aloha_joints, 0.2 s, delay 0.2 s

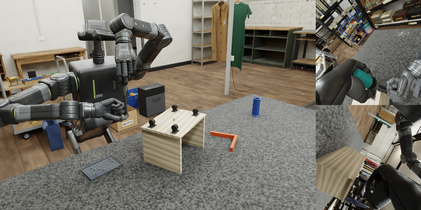R joints 91 63 -80 114 -32 26 36, 525 -89 212, 79 58 -22, -59 81 2, 0, tips 18 42 107, 19 50 108, 6 44 65, -10 43 58, -22 41 52. L joints 140 6 -94 72 103 -75 44, 523 -94 366, -1 0 -100, -90 44 1, 29, tips 16 -23 124, 24 -67 125, 6 -66 125, -10 -43 56, -22 -42 51. Torso joints 171. Base. Camera 1336 -492 600, -77 53 -35, 57 82 -4
[2.446, 0.097, -1.642, 1.260, 1.793, -1.302, 0.769, 0.30, 0.016, -0.023, 0.124, 0.024, -0.067, 0.125, 0.006, -0.066, 0.125, -0.010, -0.043, 0.056, -0.022, -0.042, 0.051, 1.586, 1.094, -1.403, 1.992, -0.555, 0.451, 0.621, 0.00, 0.018, 0.042, 0.107, 0.019, 0.050, 0.108, 0.006, 0.044, 0.065, -0.010, 0.043, 0.058, -0.022, 0.041, 0.052, 0.171, 0.000, 0.000, 0.000]

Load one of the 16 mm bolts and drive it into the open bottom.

[2.450, 0.264, -1.608, 1.296, 1.826, -1.354, 0.613, 0.15, 0.018, -0.050, 0.115, 0.021, -0.052, 0.120, 0.006, -0.055, 0.121, -0.010, -0.042, 0.056, -0.021, -0.041, 0.051, 1.575, 1.090, -1.403, 1.987, -0.553, 0.451, 0.611, 0.00, 0.019, 0.053, 0.099, 0.021, 0.040, 0.100, 0.006, 0.044, 0.065, -0.010, 0.042, 0.058, -0.021, 0.041, 0.052, 0.173, 0.000, 0.000, 0.000]
